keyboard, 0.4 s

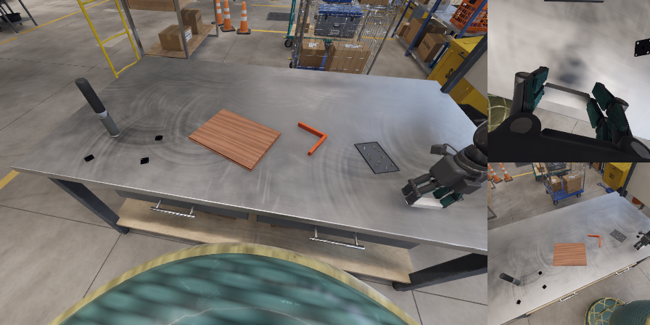R 524 502 291, 0 100 0, 99 0 -13, 76. Camera 564, 0 77 64, 100 0 0

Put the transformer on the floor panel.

> a2 r31 x10
